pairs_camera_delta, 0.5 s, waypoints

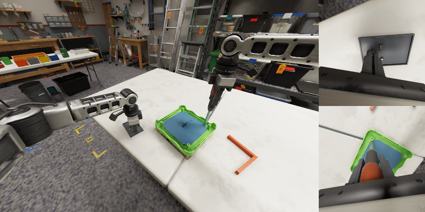R 234 -27 461, 0 79 61, -15 60 -78, 35. L -131 126 578, 0 79 62, -33 -58 74, 3. Base. Head -6 38. Camera 470, 0 -79 -62

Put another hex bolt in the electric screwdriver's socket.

R: position x=+5 y=-2 z=+3 rotation rx=+0.4 ry=+0.0 rz=+0.1 grip=-34 | L: position x=+0 y=+1 z=+1 rotation rx=+0.0 ry=-0.1 rz=+0.0 grip=+1 | base forward=+0 left=+0 turn_left=+0.0 | head pan=-0.1 tilt=+0.0
